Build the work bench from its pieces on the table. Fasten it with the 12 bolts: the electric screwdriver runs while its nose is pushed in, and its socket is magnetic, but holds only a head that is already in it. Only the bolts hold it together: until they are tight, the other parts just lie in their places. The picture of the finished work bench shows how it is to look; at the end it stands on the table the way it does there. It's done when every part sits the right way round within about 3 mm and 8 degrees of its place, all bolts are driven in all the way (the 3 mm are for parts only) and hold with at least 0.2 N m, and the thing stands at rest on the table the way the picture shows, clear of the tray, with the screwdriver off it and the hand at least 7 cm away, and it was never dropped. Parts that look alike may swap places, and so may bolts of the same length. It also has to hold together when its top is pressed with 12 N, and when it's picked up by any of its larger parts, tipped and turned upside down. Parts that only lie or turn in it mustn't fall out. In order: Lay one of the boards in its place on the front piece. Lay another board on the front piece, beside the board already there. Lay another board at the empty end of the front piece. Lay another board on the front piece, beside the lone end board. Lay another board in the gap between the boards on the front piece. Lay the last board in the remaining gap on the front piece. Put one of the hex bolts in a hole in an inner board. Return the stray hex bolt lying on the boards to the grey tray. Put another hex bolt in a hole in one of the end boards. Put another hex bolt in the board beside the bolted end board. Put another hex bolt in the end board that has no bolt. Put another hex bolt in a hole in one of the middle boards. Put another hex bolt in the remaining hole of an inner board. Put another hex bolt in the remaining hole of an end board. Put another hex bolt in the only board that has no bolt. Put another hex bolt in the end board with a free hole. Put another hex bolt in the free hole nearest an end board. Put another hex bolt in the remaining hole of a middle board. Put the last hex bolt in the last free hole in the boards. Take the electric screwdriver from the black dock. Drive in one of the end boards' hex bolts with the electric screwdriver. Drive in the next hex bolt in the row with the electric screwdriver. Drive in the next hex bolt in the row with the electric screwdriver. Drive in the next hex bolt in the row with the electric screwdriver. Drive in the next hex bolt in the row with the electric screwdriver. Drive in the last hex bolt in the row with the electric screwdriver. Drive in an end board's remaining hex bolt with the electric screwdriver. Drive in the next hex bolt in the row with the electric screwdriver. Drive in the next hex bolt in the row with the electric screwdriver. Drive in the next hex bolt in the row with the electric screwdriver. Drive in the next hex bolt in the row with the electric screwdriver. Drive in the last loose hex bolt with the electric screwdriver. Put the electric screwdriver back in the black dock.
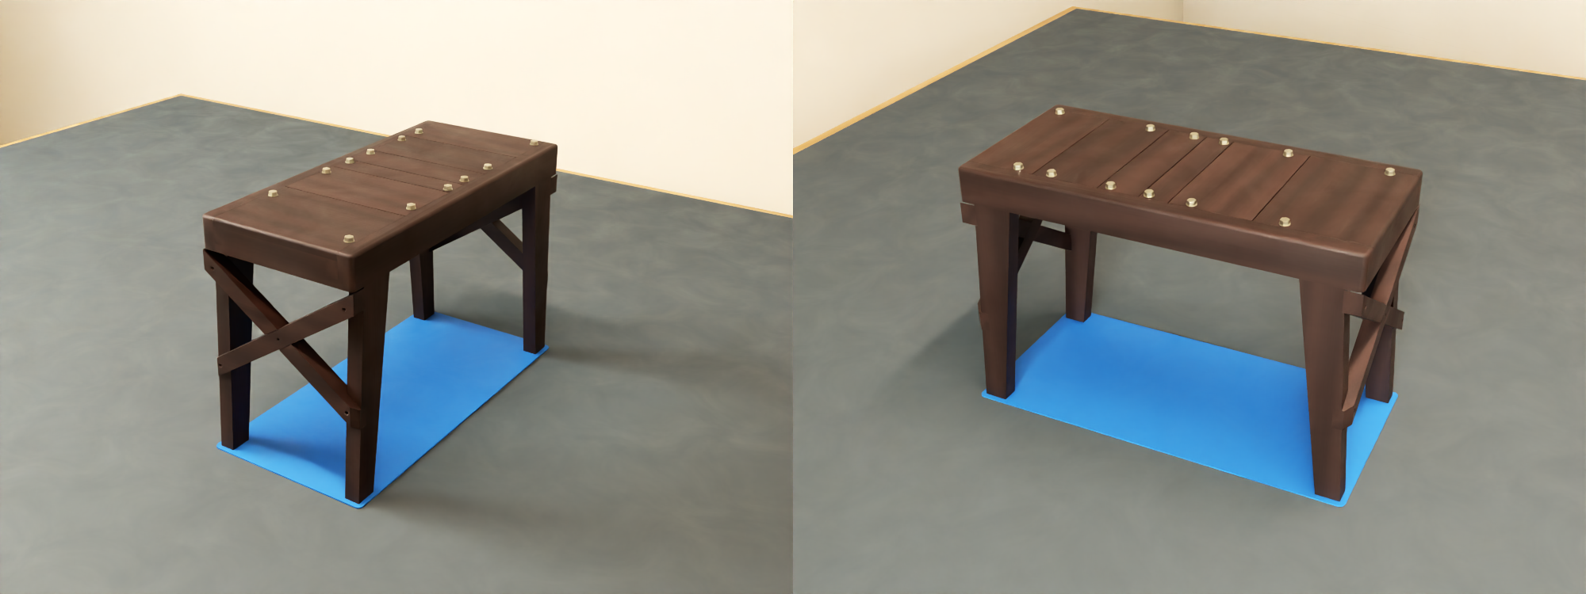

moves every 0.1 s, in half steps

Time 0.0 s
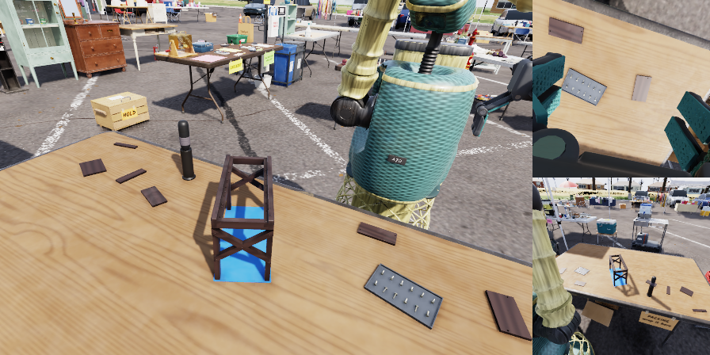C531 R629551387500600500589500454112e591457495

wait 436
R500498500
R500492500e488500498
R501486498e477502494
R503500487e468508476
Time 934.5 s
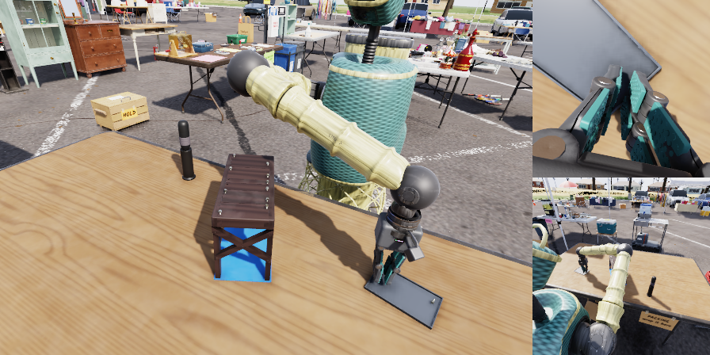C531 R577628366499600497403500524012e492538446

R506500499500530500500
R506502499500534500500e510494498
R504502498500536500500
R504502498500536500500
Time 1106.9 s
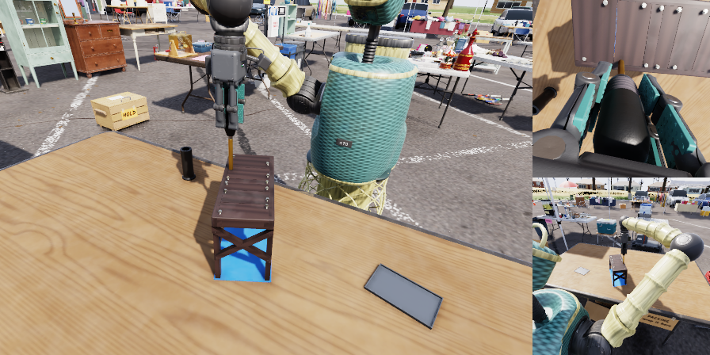C531 R484555410499600500479500402033e453495525

hold
hold
hold
hold
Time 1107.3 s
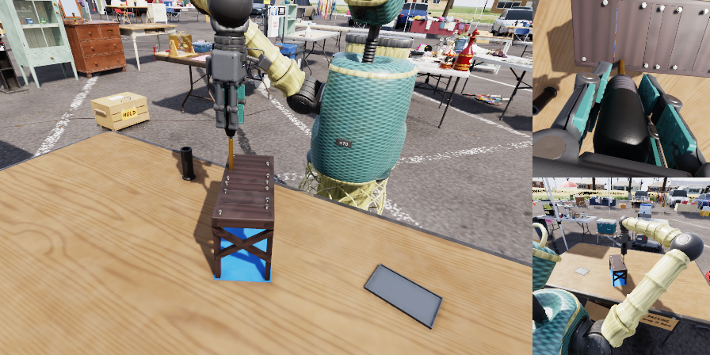C531 R484555410499600500479500402033e453495525

R500510500
hold
hold
hold
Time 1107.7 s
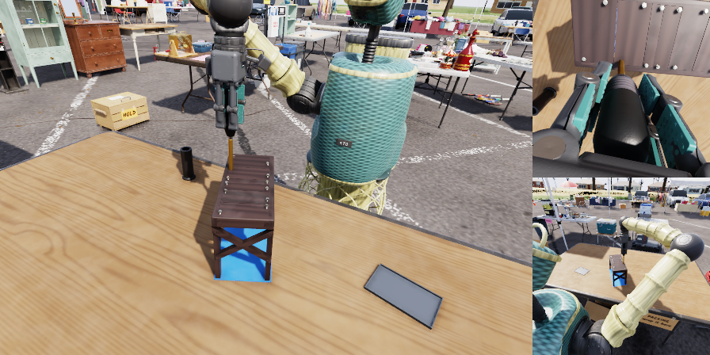C531 R484555410499600500479500402033e452496526

hold
hold
hold
R500510497
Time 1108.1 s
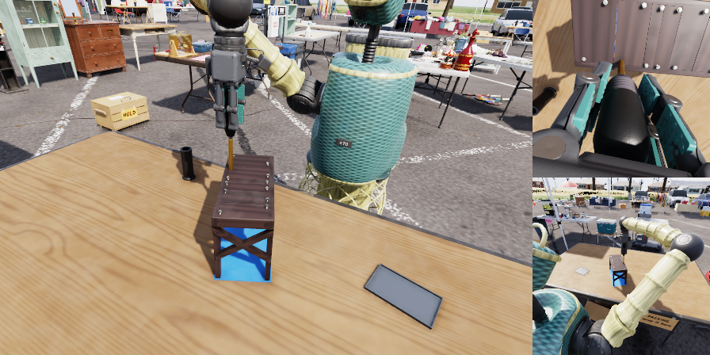C531 R484555410499600500479500402033e452496526

hold
R501510498
hold
hold
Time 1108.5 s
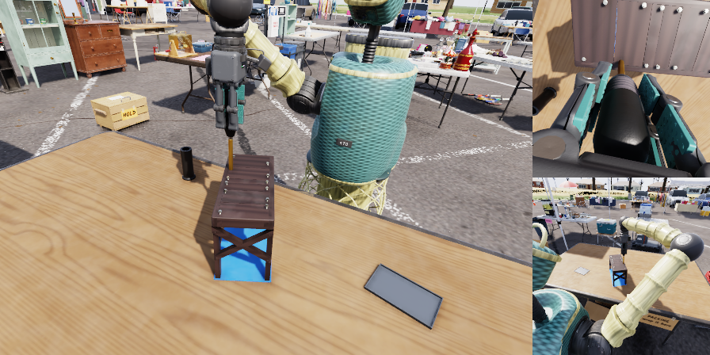C531 R484556410499600500479500402033e453495526

hold
hold
hold
hold
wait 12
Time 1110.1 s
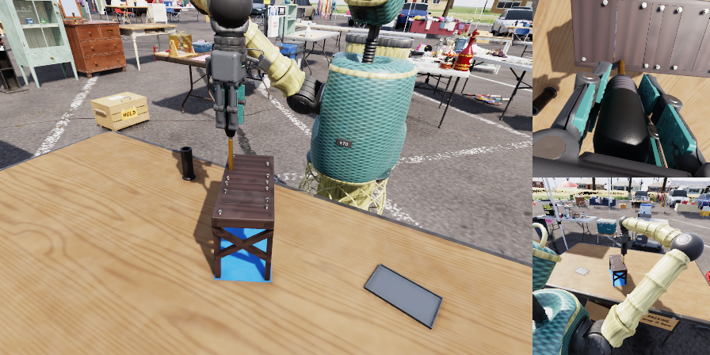C531 R484556410499600500479500402033e453496526

hold
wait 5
R500506500
R501500498
R501494498
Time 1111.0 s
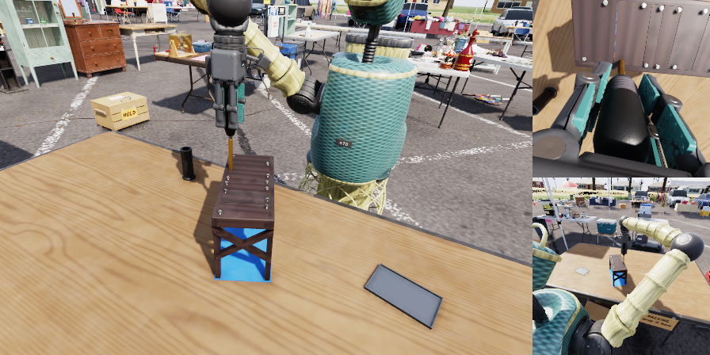C531 R484555410499600500479500402033e453495526

R501490498
R501482498
R503470500
R503470490e504498493
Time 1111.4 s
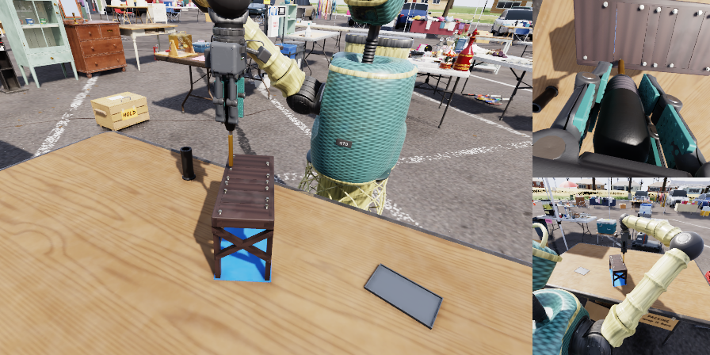C531 R484551409499600500479500402033e454494526

R502478470
R496490452
R498496446
R501500459
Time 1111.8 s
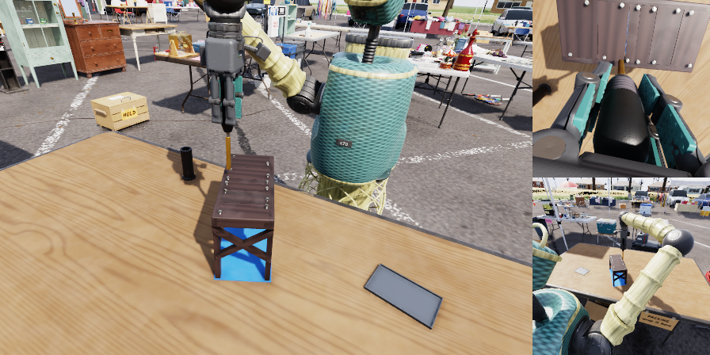C531 R484549399499600501479501402033e457494518

R499506476
R498508490
hold
hold
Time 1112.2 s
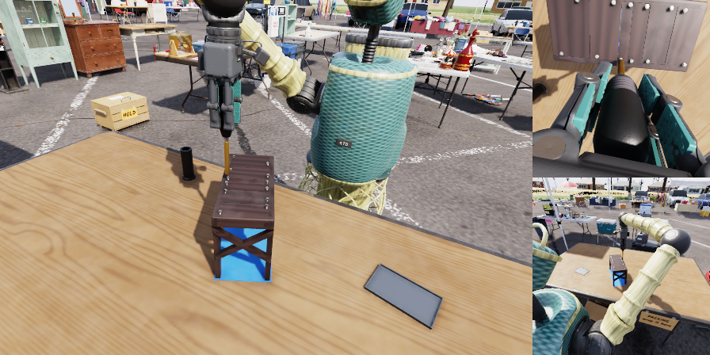C531 R483550397499600500479500402033e458494515

hold
hold
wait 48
R503500500
R503504500e494508498
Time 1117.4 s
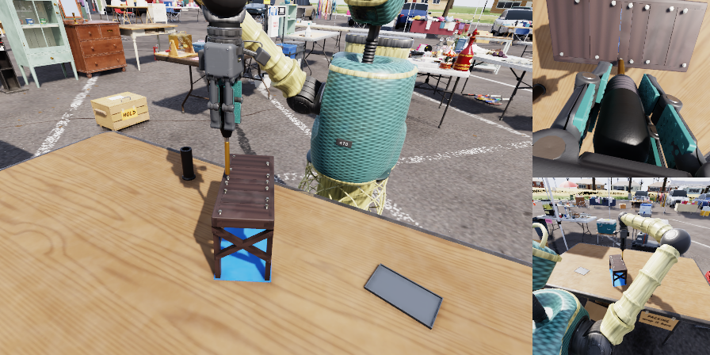C531 R483551397499600500479500402033e458494515

R503508500
R500508500
R502504501
R503502503
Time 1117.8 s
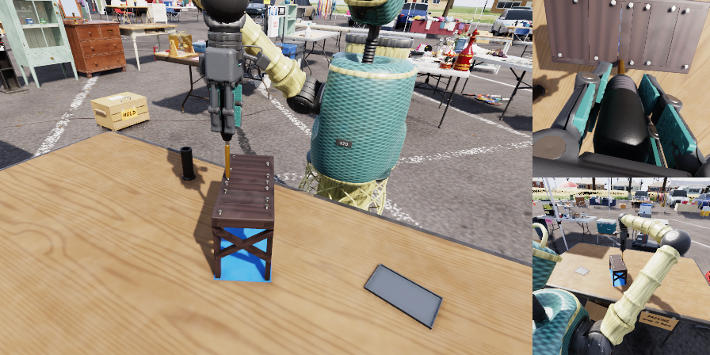C531 R484553397499600500479500402033e457495515

hold
R504498501
hold
R504500501
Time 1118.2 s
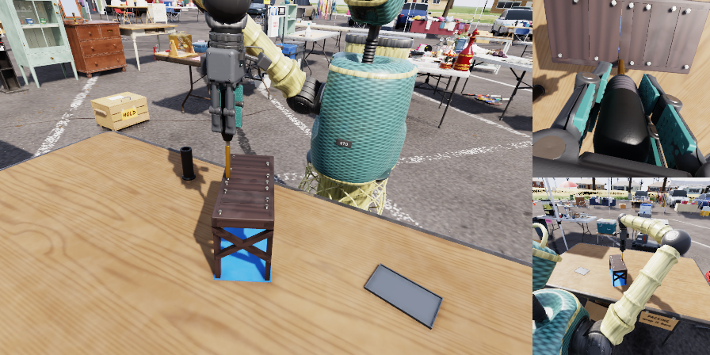C531 R484553398499600500479500402033e457495515

hold
R500502500
R500502500
hold
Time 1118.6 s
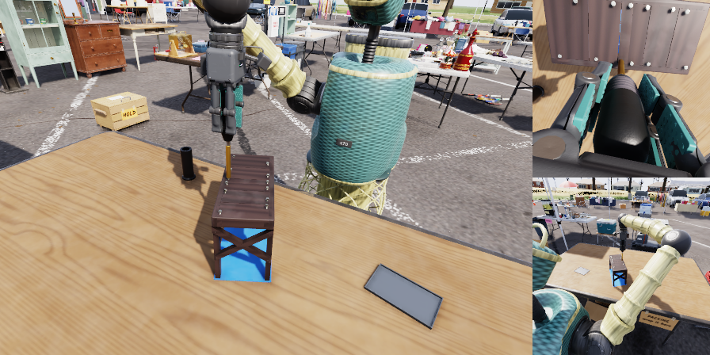C531 R484553398499600499479499402033e457495515

hold
hold
hold
hold
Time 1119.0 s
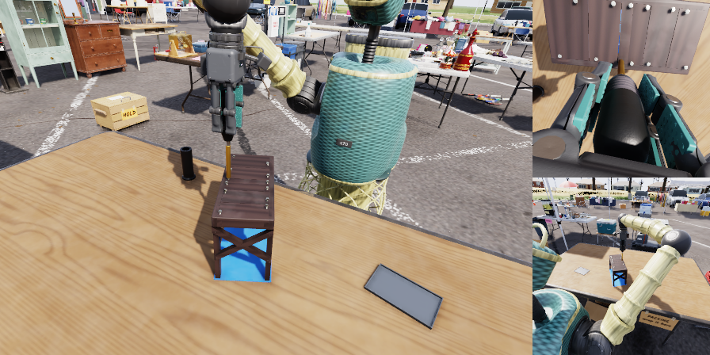C531 R484553398499600499479499402033e457495515

hold
hold
hold
hold
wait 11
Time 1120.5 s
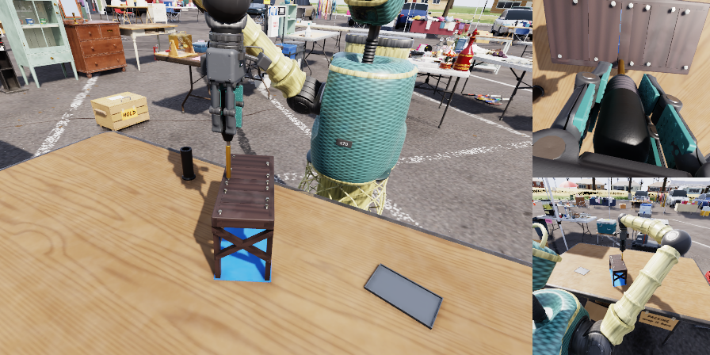C531 R484553398499600499479499402033e457495515

R500504500
hold
R500506500
R502508501
R502508501
R502510501
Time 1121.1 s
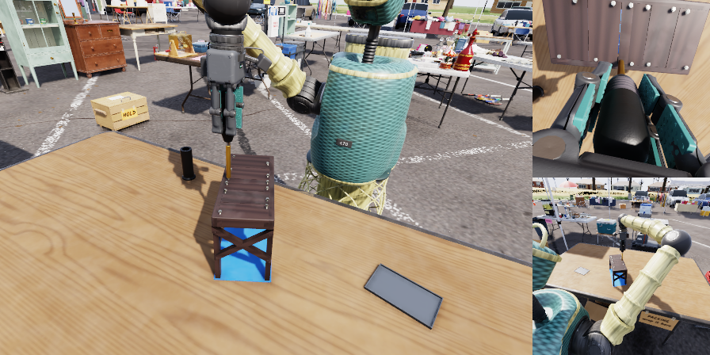C531 R484553398499600499479499402033e457495515

R500510500
R500510500
R500512500
hold
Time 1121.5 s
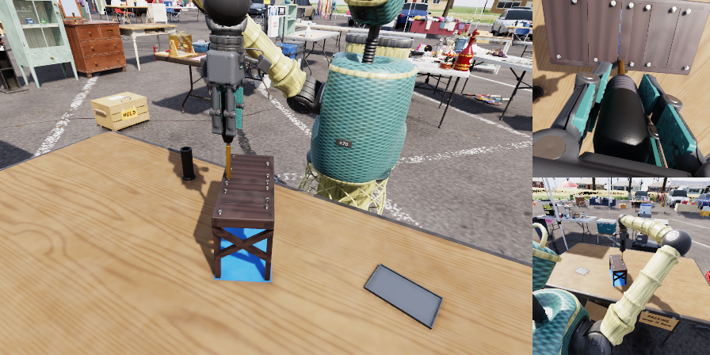C531 R484554398499600499479499402033e457495515

hold
R500512500
hold
hold
R500514500
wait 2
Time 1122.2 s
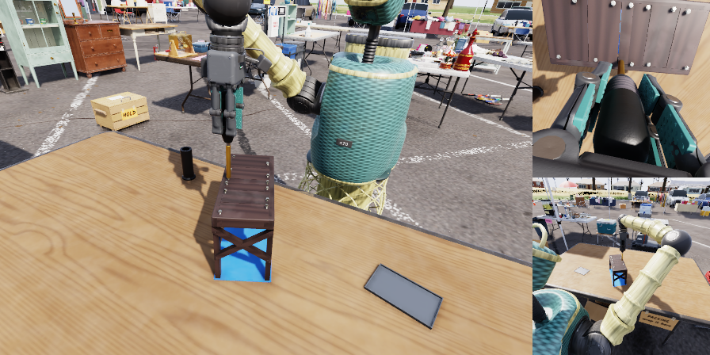C531 R484554398499600499479499402033e457495515

hold
hold
hold
hold
R500516500
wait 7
R500518500
hold
hold
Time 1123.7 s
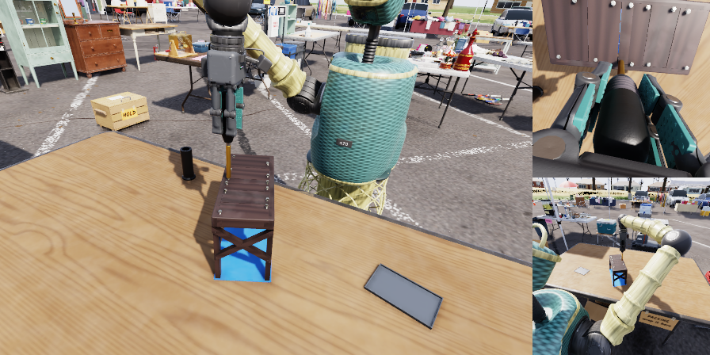C531 R484554398499600499479498402033e457495515

hold
hold
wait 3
R500520500
hold
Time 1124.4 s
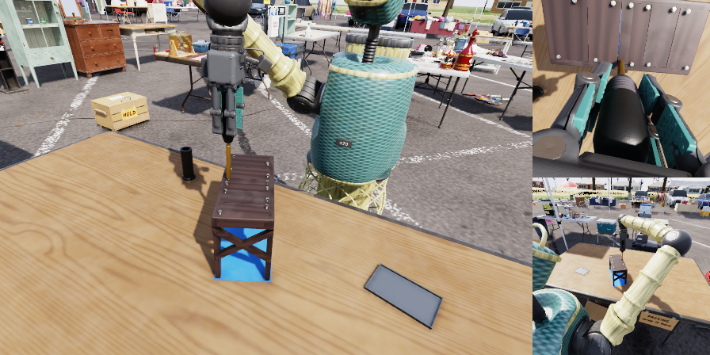C531 R484554398498600499479498402033e457495515

hold
hold
hold
hold
R498522499
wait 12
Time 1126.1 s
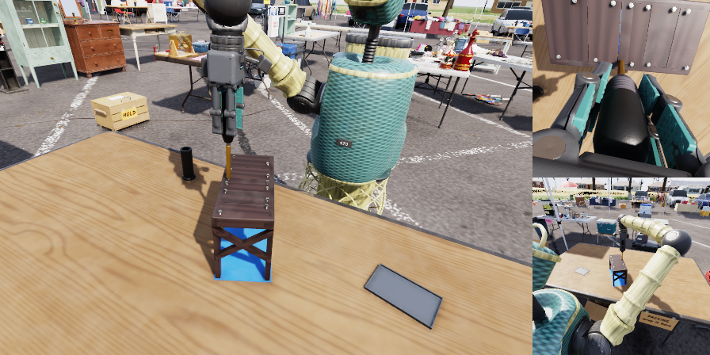C531 R484554398499600499479499402033e457495515

hold
hold
hold
hold
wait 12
